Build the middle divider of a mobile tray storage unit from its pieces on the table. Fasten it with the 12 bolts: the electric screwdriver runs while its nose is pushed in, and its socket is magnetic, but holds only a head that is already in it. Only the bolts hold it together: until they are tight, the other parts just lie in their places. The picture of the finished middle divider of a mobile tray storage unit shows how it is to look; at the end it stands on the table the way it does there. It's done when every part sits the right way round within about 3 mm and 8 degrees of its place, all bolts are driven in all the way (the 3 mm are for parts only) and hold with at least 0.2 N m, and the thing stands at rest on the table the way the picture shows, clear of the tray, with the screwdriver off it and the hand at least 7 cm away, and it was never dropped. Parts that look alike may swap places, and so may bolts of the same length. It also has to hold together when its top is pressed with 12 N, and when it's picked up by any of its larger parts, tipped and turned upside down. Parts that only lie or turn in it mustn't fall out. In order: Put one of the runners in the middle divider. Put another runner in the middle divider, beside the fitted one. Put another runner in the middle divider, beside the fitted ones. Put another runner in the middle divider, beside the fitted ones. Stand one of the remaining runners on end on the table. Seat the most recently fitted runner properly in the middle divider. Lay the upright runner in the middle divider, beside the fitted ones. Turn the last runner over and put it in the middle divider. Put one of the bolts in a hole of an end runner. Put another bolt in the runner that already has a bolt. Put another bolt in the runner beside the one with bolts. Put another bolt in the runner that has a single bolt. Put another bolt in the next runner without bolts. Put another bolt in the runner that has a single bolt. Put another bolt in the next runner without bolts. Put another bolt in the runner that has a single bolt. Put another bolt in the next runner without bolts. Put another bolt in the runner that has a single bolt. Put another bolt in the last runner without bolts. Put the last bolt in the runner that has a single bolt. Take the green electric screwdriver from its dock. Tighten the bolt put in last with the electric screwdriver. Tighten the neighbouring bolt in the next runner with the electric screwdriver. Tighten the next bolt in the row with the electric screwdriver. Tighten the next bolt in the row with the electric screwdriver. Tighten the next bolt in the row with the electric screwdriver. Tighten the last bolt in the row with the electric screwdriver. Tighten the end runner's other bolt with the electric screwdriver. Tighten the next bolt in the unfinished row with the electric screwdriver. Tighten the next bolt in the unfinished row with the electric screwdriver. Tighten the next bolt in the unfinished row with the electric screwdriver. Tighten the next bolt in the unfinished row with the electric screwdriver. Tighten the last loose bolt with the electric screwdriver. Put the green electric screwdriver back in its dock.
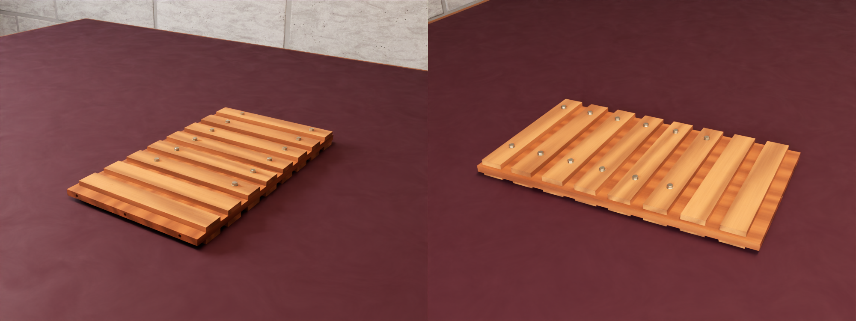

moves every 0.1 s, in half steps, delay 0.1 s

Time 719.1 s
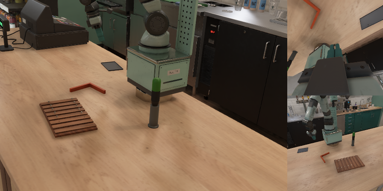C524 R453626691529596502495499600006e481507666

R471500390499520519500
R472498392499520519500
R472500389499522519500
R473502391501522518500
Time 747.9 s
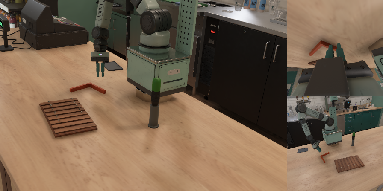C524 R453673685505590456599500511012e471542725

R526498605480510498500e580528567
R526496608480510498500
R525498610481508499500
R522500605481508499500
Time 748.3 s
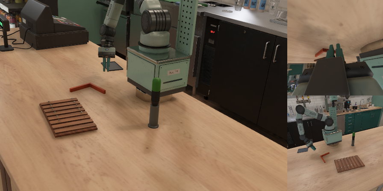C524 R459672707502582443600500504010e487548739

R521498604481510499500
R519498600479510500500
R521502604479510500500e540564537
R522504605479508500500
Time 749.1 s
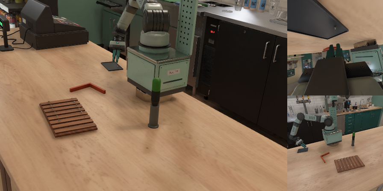C524 R468672751493563422600500492010e503573754

R516512576487506501500
R512512556491504501500
R507514533494502501500
R502512515496502500500
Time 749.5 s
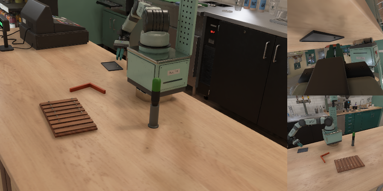C524 R472674768489555417599500487010e504594755

hold
R498502501
hold
hold
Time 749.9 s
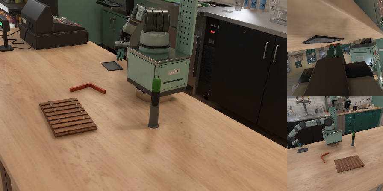C524 R472676770488553416599500486010e503600755

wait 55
R500502496500498500500
R498504489500496500500
R498506480500492500500
R498506469500490500500
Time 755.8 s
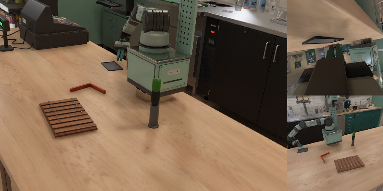C524 R472676769489553416599500487010e503599755

R497508463500488500500
R498510462500486500500
R497510467500488500500
R497510474500492500500
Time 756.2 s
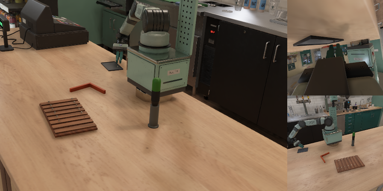C524 R472678762496553415600500496010e501594755

R496510481502494499500e500496500
R496508489
R497506495
R496504498
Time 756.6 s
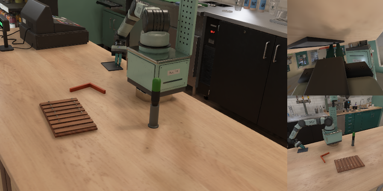C524 R471680757500553416600500500010e500593755

R496502498
R496502498
hold
R499504498
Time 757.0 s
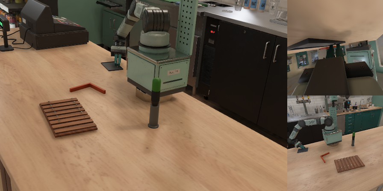C524 R470680757500554416600500500010e500593755

R500506500
hold
hold
R502502499500500500490
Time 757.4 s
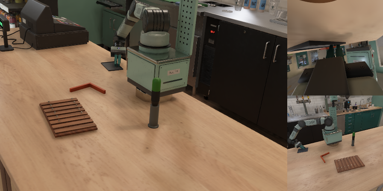C524 R470681757500553416600500500010e500594754

hold
hold
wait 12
R500498500
R500494500
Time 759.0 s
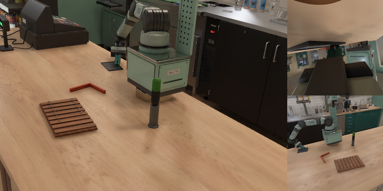C524 R470681757500553415600500500006e500594755

R496484498
R492476491503500501500
R483472475505498501500
R474474460510496501500
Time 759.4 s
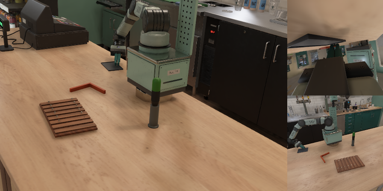C524 R469678756500554416600500500006e500590755

R461478442514496501500
R454484425518494499500
R448490415521494500500
R446492407522492501500
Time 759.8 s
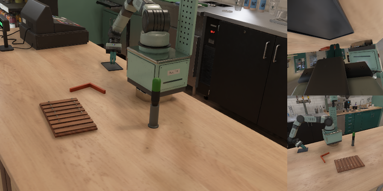C524 R462674745503562421600500503006e496575752

R448494410522494501500e460436468
R447494408522492501500
R449496409523492503500
R452498405521492504500
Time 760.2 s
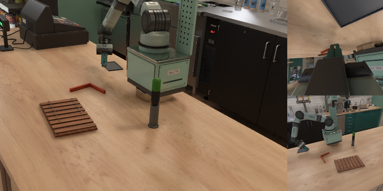C524 R451673726506573432600499509006e487561745

R454500402523494503500
R456502405523494503500
R457502402523492503500
R462500402521492504500
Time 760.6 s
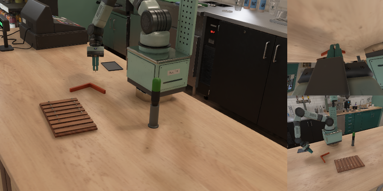C524 R442673706508583445599500514006e474551734

R465500400524492505500e438466421
R469502400524492505500
R474502399522492506500
R480500398522492506500
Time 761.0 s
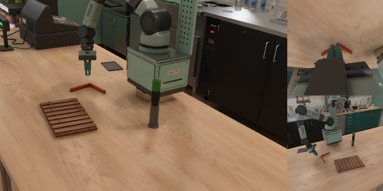C524 R434673685508591460598500520006e461545717

R486502400524494505500
R489504398524492505500
R492502398523492508500
R497500395523492508500
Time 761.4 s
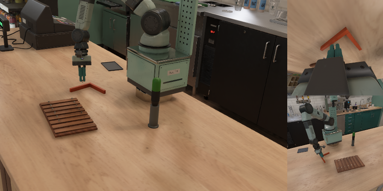C524 R431674664506597476597500525006e449539691

R502496392523492508500
R509494395522492506500
R514492392523492508500
R517490393523492508500
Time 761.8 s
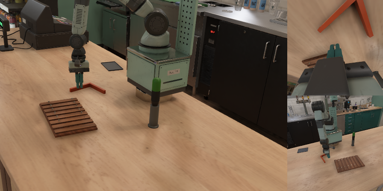C524 R431674643503600491595500530006e448536656

R520490396523492508500
R521492397521492509500
R522494402521492509500
R527494396521492509500
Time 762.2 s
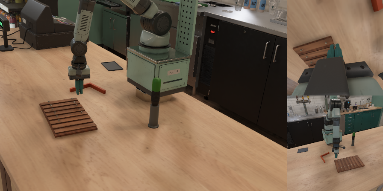C524 R435672622497600507594500535006e462535621

R530494397521492509500
R533496398521492509500e606534404
R532496400519492510500
R534498399519492510500
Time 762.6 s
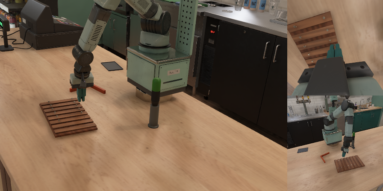C524 R441671601491597521592500540006e484541597

R530502413516494507500
R526506429513494506500
R517508450509496504500
R512508472506498503500
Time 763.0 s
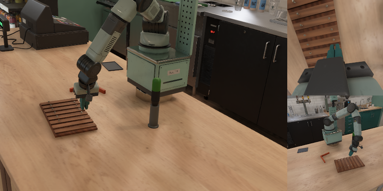C524 R447671583484593532590500544006e500550585

R505506488
hold
R500502500
hold
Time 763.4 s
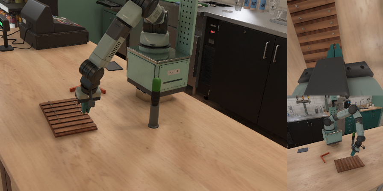C524 R449672579483592535589500545006e503554583

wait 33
R500502500
R498506501
R498512501
R498518501
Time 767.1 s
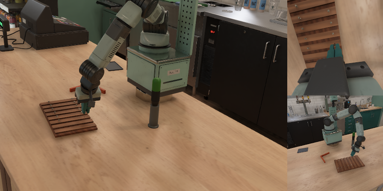C524 R449672579483592535589500545006e503554583

R497522499
R496524500
R496520500
R498516501
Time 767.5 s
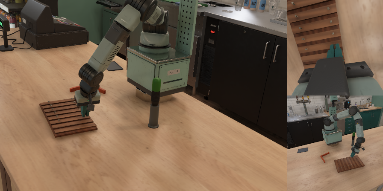C524 R448676579483592535590500545006e502557582

R500510500
R502508499
R502506499
R502506499
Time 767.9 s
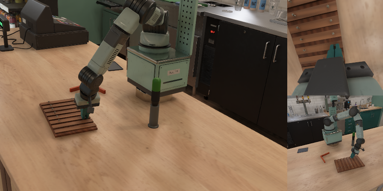C524 R448679579483592535590500545006e501559581

hold
hold
hold
hold
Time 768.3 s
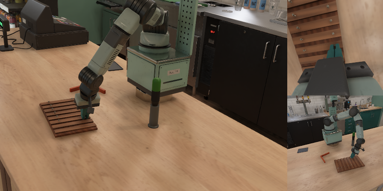C524 R448679579482592535590500545006e502560581

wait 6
R502500499
R502496499
hold
hold
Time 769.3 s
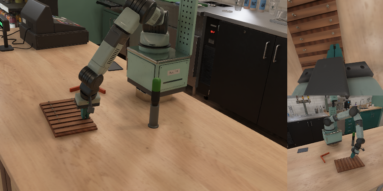C524 R448679579483592535589500545006e502559581

R501504502
R500506500
hold
hold
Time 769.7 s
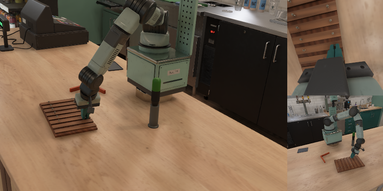C524 R448679579483592535590500544006e502559581

hold
hold
hold
hold
